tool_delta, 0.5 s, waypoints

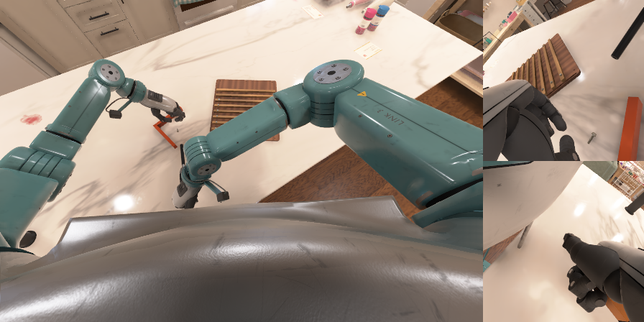R -136 520 71, 18 98 -5, -90 15 -42, 0, tips 55 100 78, 22 40 59, 5 36 62. L -255 509 368, -1 100 0, -99 -1 -12, 2, tips 17 -35 107, 18 -60 108, 7 -44 74. Base. Head -4 68. Camera 549, 0 93 38, 100 0 0

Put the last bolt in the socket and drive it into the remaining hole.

R500500499500499500500t500500500i500503498m500503494 L506500511503500502499t500500500i500500500m500500500 B500500500
